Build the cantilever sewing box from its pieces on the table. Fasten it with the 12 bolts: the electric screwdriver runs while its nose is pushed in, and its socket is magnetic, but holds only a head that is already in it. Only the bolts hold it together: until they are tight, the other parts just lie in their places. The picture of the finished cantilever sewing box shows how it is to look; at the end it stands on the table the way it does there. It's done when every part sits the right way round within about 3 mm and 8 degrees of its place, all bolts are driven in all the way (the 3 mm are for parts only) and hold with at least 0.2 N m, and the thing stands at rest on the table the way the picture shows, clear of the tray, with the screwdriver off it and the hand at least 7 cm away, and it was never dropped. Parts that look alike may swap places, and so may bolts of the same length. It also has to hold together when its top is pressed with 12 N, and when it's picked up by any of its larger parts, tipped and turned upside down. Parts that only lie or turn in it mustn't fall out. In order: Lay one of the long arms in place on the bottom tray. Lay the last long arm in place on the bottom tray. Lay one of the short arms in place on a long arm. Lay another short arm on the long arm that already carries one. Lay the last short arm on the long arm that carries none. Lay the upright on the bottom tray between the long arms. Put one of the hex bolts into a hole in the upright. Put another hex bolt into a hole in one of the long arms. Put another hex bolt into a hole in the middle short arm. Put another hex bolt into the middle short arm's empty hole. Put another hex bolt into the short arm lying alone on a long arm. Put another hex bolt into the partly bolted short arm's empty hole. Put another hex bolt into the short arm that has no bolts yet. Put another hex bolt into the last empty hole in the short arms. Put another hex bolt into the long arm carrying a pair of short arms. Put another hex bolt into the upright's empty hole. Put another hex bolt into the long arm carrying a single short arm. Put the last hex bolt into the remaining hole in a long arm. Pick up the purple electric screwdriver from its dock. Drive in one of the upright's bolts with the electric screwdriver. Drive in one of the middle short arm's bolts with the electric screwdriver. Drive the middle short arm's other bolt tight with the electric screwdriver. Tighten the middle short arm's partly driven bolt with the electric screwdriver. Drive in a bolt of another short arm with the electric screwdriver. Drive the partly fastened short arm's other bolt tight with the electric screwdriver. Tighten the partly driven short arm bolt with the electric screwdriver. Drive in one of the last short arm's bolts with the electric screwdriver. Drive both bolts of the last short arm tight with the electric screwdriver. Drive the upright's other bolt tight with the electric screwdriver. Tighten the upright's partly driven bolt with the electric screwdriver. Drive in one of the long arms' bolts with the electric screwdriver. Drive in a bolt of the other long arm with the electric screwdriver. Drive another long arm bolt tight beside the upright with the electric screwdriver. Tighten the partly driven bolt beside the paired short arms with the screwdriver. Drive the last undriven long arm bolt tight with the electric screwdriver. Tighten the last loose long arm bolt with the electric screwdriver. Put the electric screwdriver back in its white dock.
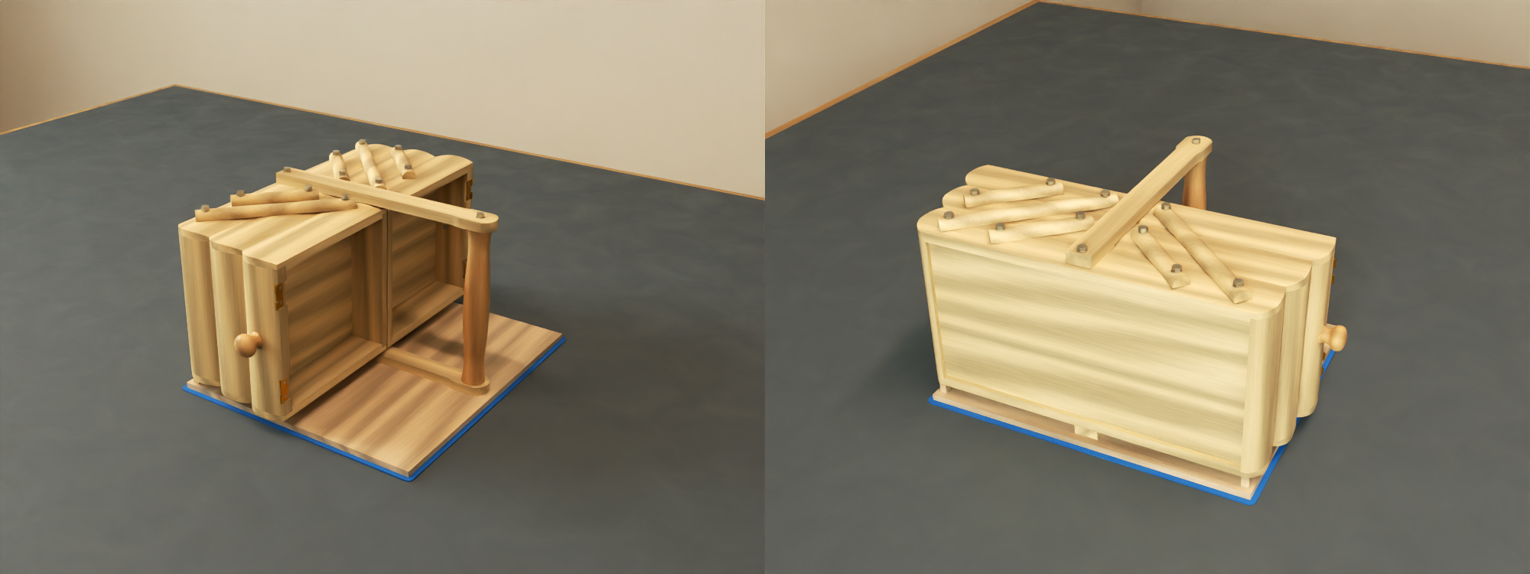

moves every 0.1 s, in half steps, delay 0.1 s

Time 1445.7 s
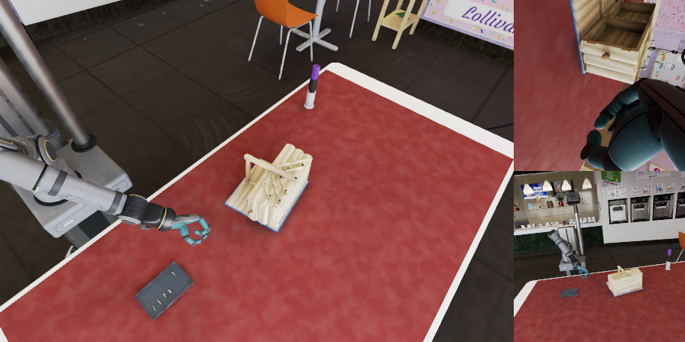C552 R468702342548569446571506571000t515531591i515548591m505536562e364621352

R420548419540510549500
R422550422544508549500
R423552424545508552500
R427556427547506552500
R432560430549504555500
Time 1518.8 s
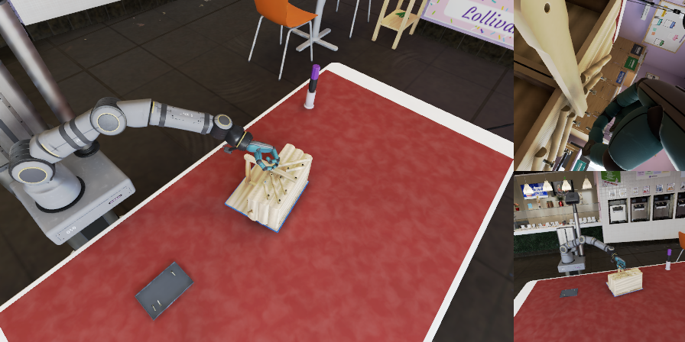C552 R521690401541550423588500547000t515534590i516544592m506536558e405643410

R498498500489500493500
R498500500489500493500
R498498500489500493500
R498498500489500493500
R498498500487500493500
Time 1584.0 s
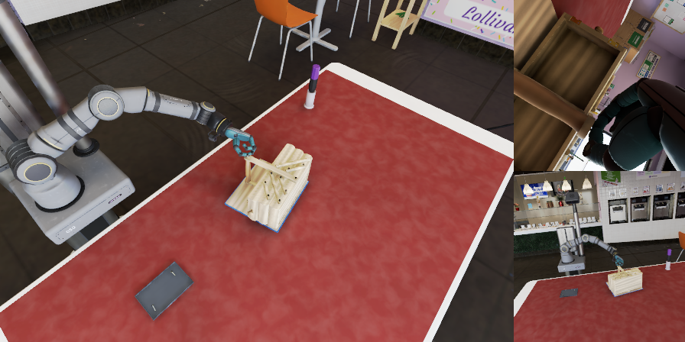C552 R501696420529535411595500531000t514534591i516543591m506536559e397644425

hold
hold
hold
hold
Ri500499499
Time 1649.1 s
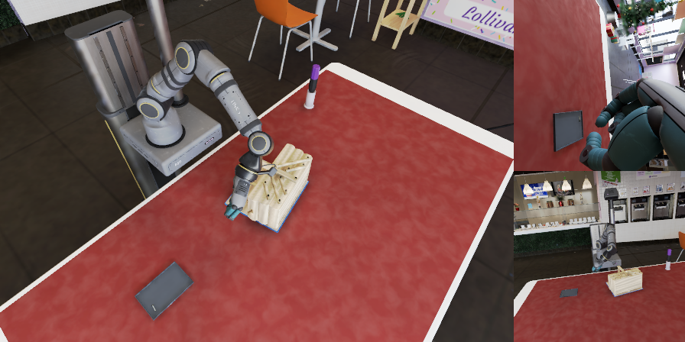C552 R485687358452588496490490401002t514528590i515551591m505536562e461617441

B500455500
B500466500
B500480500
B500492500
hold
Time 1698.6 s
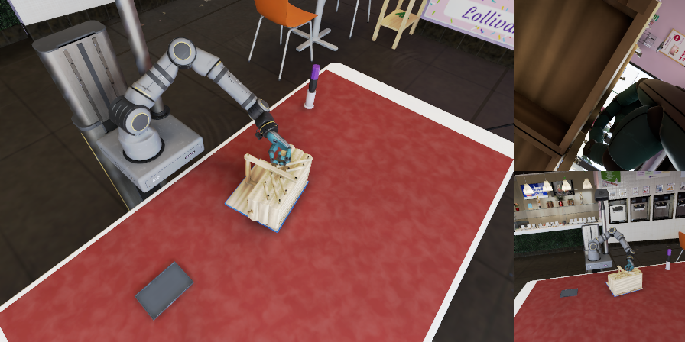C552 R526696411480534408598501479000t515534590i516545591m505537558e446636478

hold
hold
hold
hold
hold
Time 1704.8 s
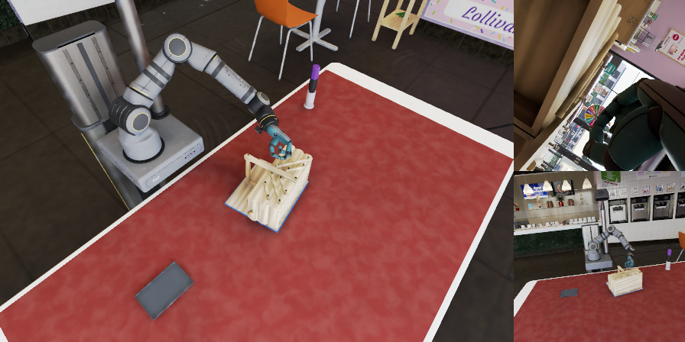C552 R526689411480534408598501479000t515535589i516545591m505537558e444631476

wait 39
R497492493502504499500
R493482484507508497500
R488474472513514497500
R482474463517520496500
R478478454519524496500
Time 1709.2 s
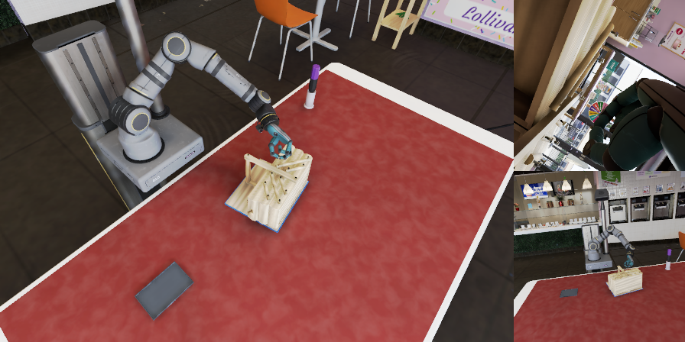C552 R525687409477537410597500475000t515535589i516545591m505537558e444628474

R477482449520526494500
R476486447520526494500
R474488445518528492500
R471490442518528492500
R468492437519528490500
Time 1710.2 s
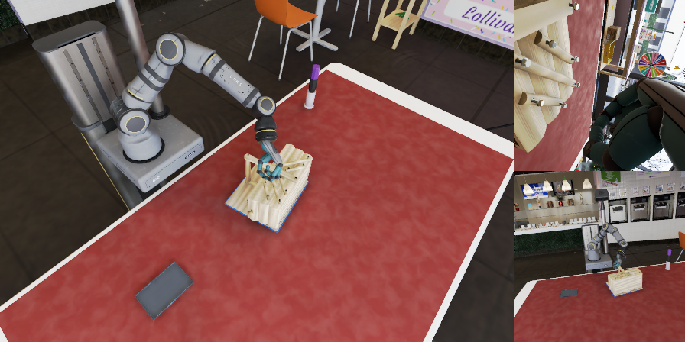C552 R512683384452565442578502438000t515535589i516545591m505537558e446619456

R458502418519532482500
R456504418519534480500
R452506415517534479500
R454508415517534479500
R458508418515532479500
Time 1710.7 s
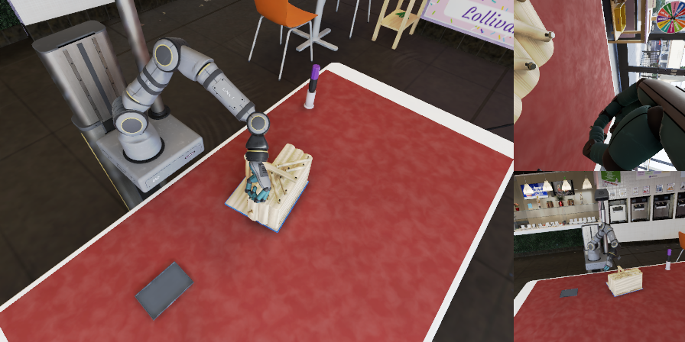C552 R502684367450579466560503420000t515535589i516545591m505537558e447617445

R463510430513528480500
R468510443508522483500
R478506464505514489500
R488502481
hold
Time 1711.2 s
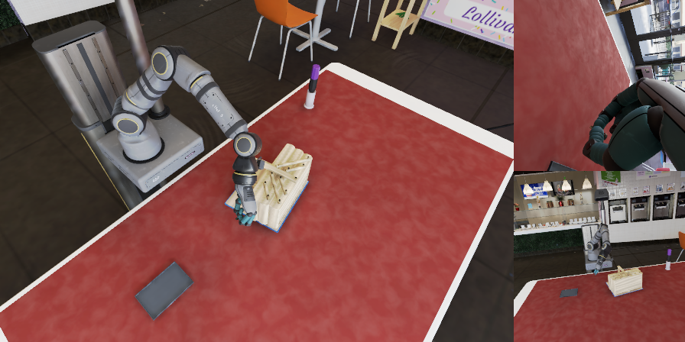C552 R494687353456588483543504410000t515535589i516545591m505537558e448618436

hold
hold
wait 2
B496500500
B484502500
B469504500
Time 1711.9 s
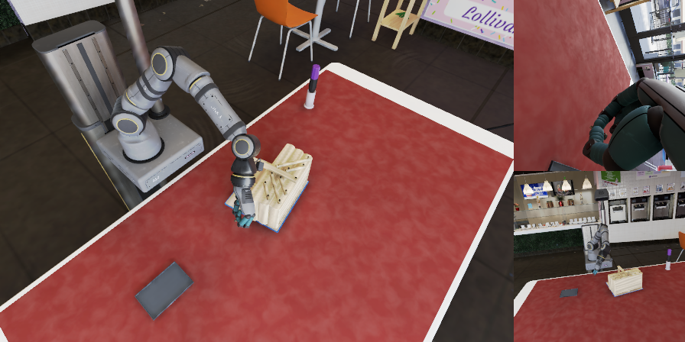C552 R493687353457589483542504409000t515535589i516545591m505537558e448618436

B455506499
B447506499
B445506499
B450506499
B461505499
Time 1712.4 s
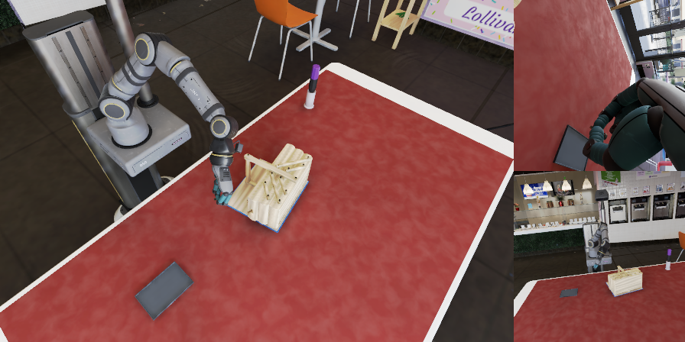C552 R476687372457589483542503409000t515535589i516545591m505537558e433618452

B476503500
hold
hold
hold
hold
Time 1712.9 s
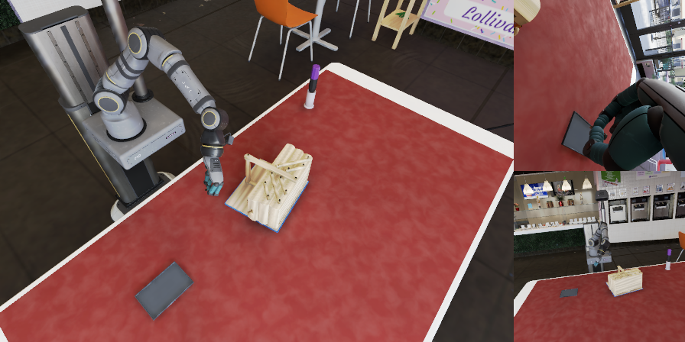C552 R471687378457589484542504409000t515535589i516545591m505537558e426618461

hold
hold
hold
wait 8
R494500490500504498500
R486504474504510493500
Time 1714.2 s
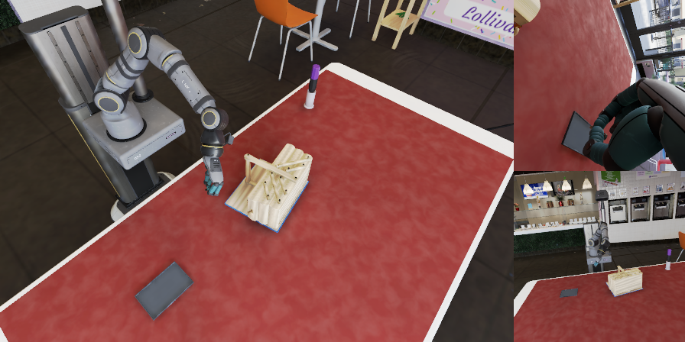C552 R471687378457589483542504409000t515535589i516545591m505537558e426618461

R472510452505518487500
R461516431509526480500
R450522414508532475500
R444528405509538469500
R441534404507540469500
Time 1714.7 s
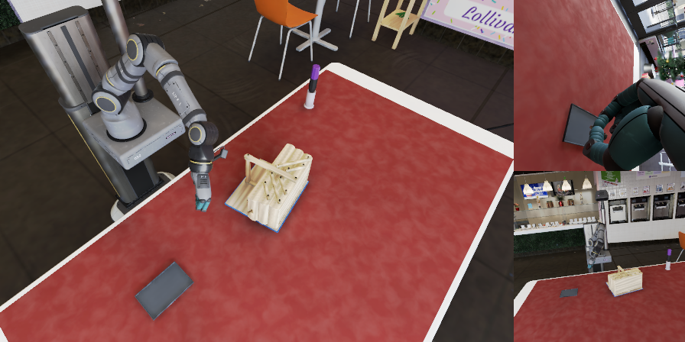C552 R464690365467594495525504403000t515535589i516545591m505537558e426619453

R442536406506542466500
R444538409502540467500
R446540409500540467500
R447544411497538469500
R450550414497538470500
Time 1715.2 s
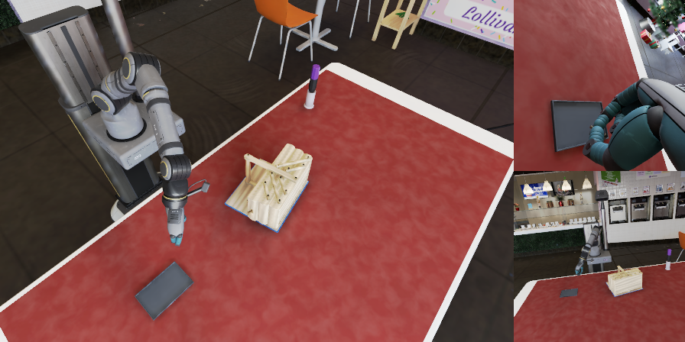C552 R452699345492600505494505400000t515535589i516545591m505537558e425624438

R451558419495536470500
R454568425492536471500
R456574432492534473500
R463580440491534475500
R468582451491530477500
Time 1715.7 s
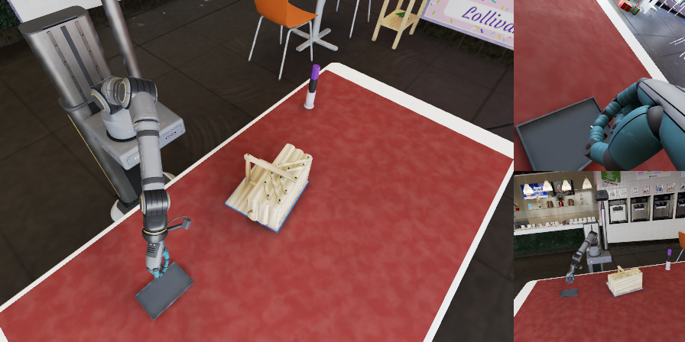C552 R442714327515599500468505406000t515535589i516545591m505537558e423635424

R477582466490524481500
R487572478493516488500
R495558488
R497540493
hold
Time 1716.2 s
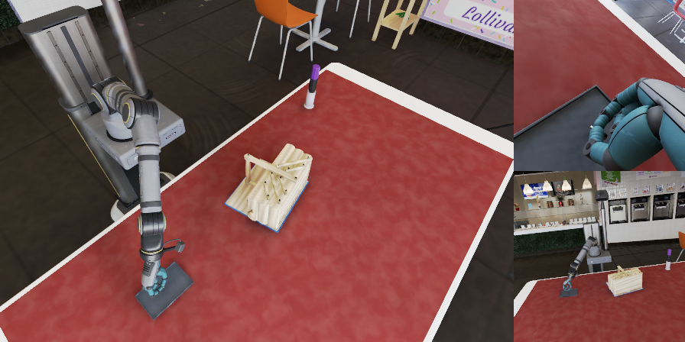C552 R439730320525597493455505411000t515535589i516545591m505537558e423647416

hold
R500500500
hold
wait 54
R500504500
R500510500
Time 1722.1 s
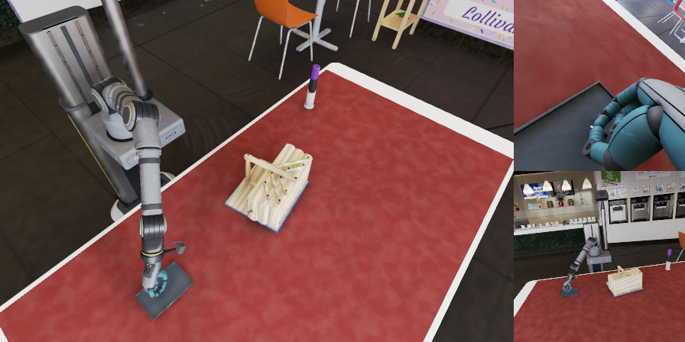C552 R439732320525597493455505411000t515535589i516545591m505537558e424649416

R502516500500500498500
R502516499
R502512499
R500506500
hold
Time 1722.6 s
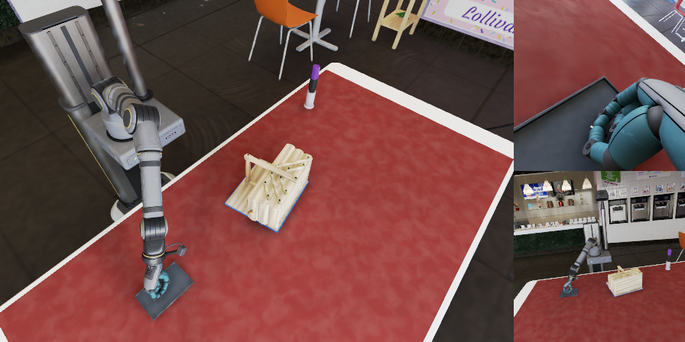C552 R439735320525596493455505411000t515535589i516545591m505537558e423651415

hold
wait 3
Rt500499500
Rt500497501i500502501m500500502
Rt499494501i499505501m500500504
Rt499494501i499506501
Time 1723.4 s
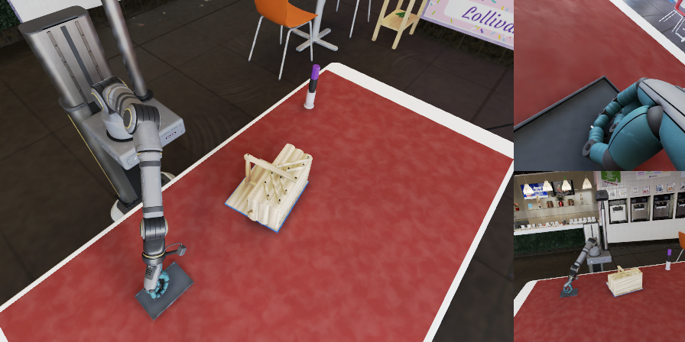C552 R439735320525596493455505411000t515533590i516546591m505536559e424651415

hold
Rt500498500
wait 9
R498494500i500499499
R493482504498502500500
R486472509498502501500t500501500
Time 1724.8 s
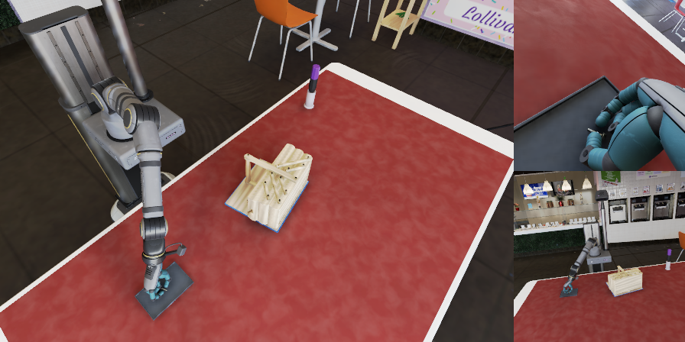C552 R439735320525596493455505411003t514528590i515551592m505537562e424651415

R478474515495502503500t500503499i500498499m500500499
R476484515m500500498
R484492508498502501500i500499500m500500497
hold
R500498500m500500498
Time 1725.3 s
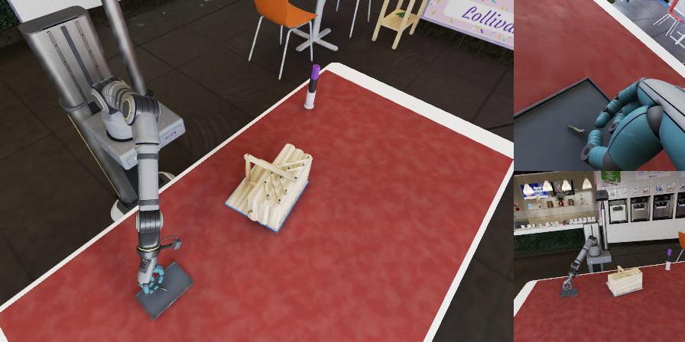C552 R435731323524596490454502411000t514531589i515549591m505537560e424645418

Ri500499500
hold
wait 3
Rt500499501i500500501m500500504
hold
hold
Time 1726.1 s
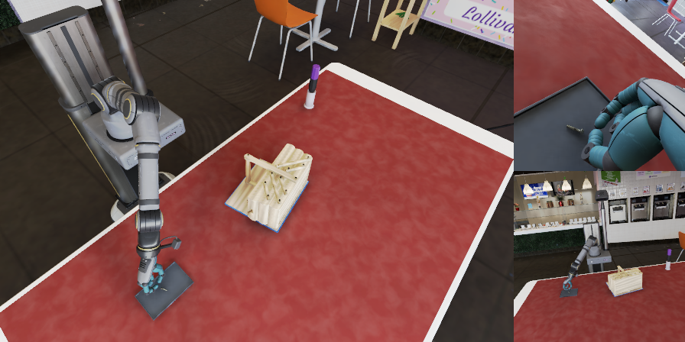C552 R435731323524596490453502412000t514531590i515548591m505536560e424645418

hold
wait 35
R505504495500490500500
R515508489500478500500
R520516484500474500500
R517524488500476500500
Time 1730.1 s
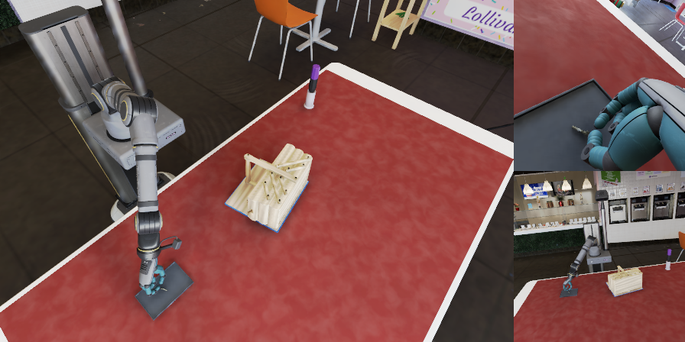C552 R437732322525597492460502408000t514531590i515548592m505537562e423645417

R512524493500484500500
hold
hold
hold
hold
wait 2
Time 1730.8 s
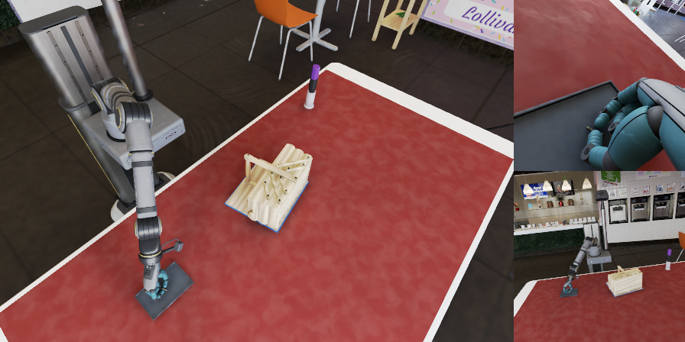C552 R439735320525597494469502405000t514531590i515548592m505537562e419647413

R500500500
R500502500
R498504500
R498504500
R500504500
R500506500
R500508500
hold
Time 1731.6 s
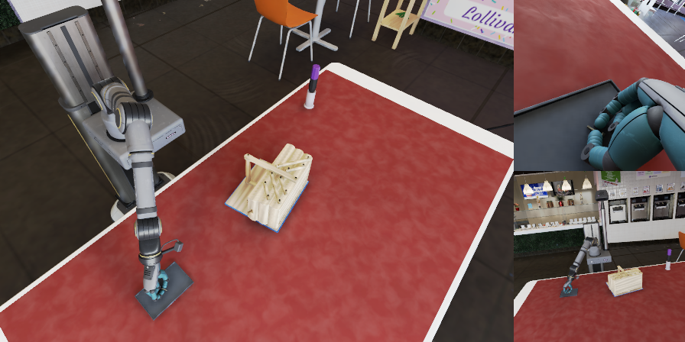C552 R438736320525597494469502405000t514531590i516548591m505537562e419647413

Rt500504501i500496501
hold
hold
R501506502t500499500i500500501
Rt500500499i500499499m500500499
Rm500500498
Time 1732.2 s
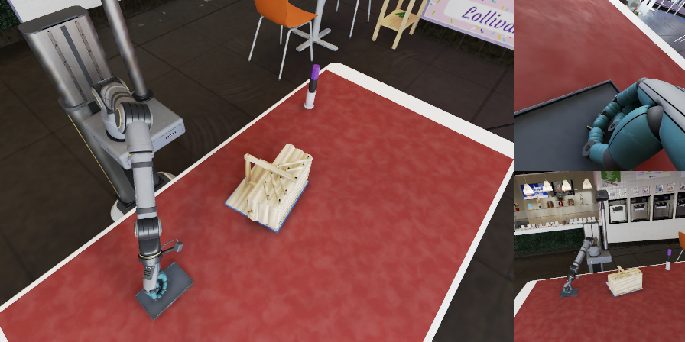C552 R438736320525597494469502405000t515534590i516545592m505537562e419648413

R501504502t500501499i500498499m500500497
Rt500501500
R500504500m500500498
R500504500
Ri500499500
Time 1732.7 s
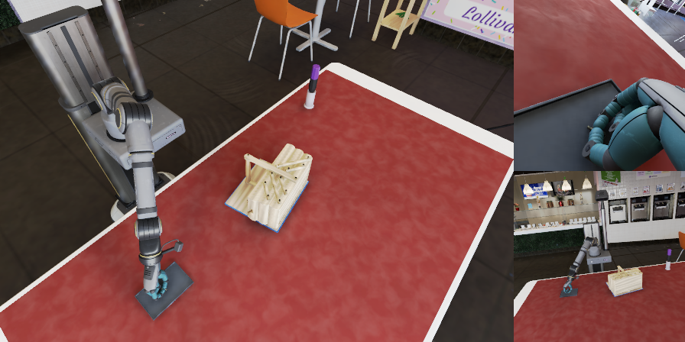C552 R438736320525597494469502405000t515533590i516544591m505537559e419648413

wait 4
R500502500
R500490500
R500478500
R500470500
R498474500
R498484500
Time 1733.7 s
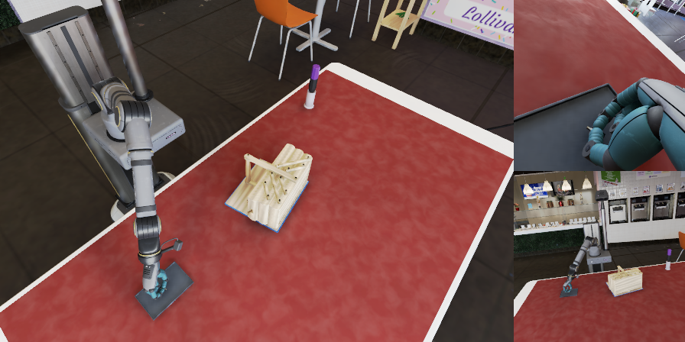C552 R439733320525597494469502405000t515533590i516544591m505537559e419646413

hold
hold
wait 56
R500486502
R503468503
R508442508501494502500
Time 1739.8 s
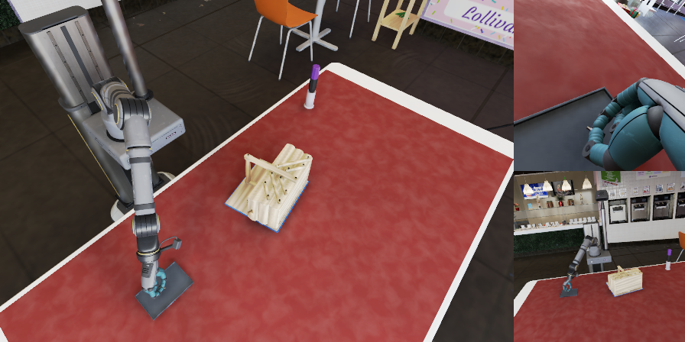C552 R438731320525597494469502405000t515533590i516544591m505537559e419644414

R517424516503488507500
R529414525504480511500
R541412536503474515500
R551418545504468517500
R555424552504466519500
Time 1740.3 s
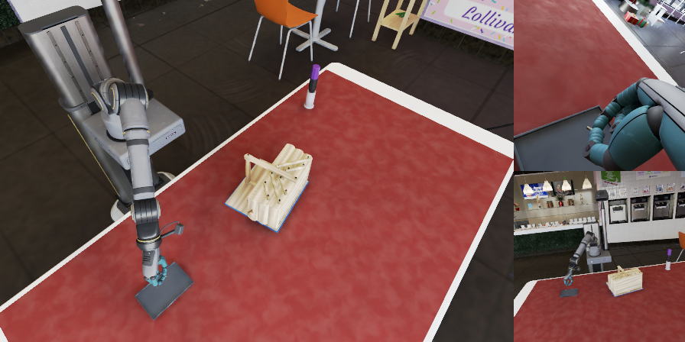C552 R443715325520598498479502402000t515533590i516544591m505537559e418634420

R561434562503466521500
R566440569501464523500
R571448572499464522500
R574452571499462522500
R576458571497462522500
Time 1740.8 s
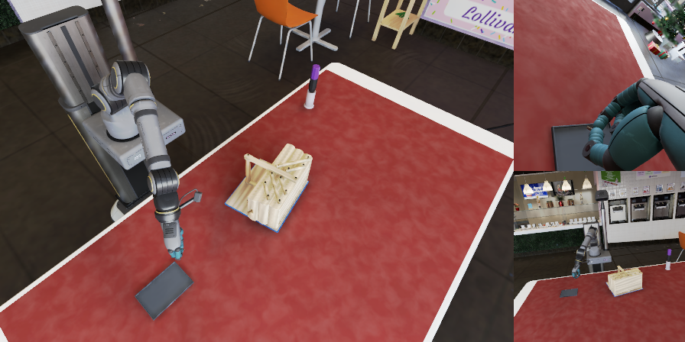C552 R457700339504600502506501400000t515533590i516544591m505537559e420624431

R578460572497462522500
R579464574495462521500
R580468579493462521500t501501500
R583472583491460522500
R584474588489458522500
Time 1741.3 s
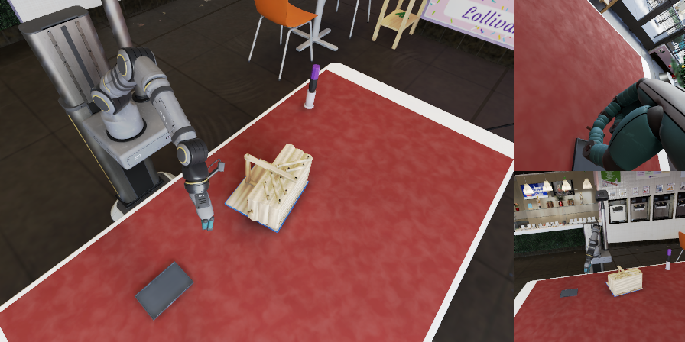C552 R474691355486599496535501406000t515533590i516544591m505537559e423621441

R586478588489458522500
R586480588487458520500
R586484588485458519500
R584488588483458519500
R581492585484460517500
